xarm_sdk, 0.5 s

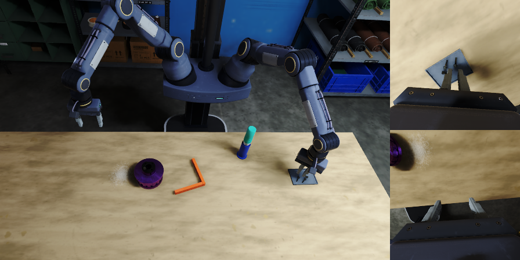R 435 -517 152, 0 0 -100, 0 -100 0, 68. L 603 377 38, -1 0 -100, -58 -82 0, 14. Base. Camera 1146 -197 987, -63 10 -77, 5 100 8
right.set_servo_cartesian([435.3, -517.1, 152.0, 179.8, -0.2, -0.1])
right.set_gripper_position(527)
left.set_servo_cartesian([602.8, 377.2, 37.6, 179.9, 0.3, -35.2])
left.set_gripper_position(105)
base.move(0.0, 0.0, 0.0)

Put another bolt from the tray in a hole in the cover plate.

right.set_servo_cartesian([435.2, -517.1, 152.0, 179.8, -0.2, -0.1])
left.set_servo_cartesian([604.8, 376.8, 19.8, 179.9, 0.3, -35.2])
base.move(0.0, 0.1, 0.0)
